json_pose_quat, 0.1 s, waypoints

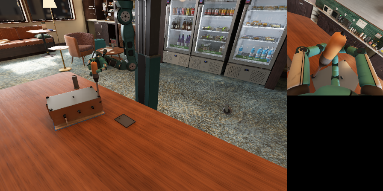R 387 168 292, 67 73 -8, 74 -68 0, 28, tips 0 -33 152, 14 8 148, -15 9 148. Base. Camera 618 1034 616, -49 -71 -50, -83 56 1
{"arm": {"position": [0.387, 0.168, 0.292], "rotation": [0.274, -0.673, -0.294, -0.621], "gripper": 0.028, "thumb": [0.000, -0.033, 0.152], "index": [0.014, 0.008, 0.148], "middle": [-0.015, 0.009, 0.148]}, "base": [0.000, 0.000, 0.000]}

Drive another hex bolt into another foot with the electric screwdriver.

{"arm": {"position": [0.387, 0.168, 0.289], "rotation": [0.274, -0.674, -0.294, -0.620], "gripper": 0.013, "thumb": [0.000, 0.001, 0.135], "index": [0.001, -0.003, 0.140], "middle": [-0.001, -0.006, 0.139]}}
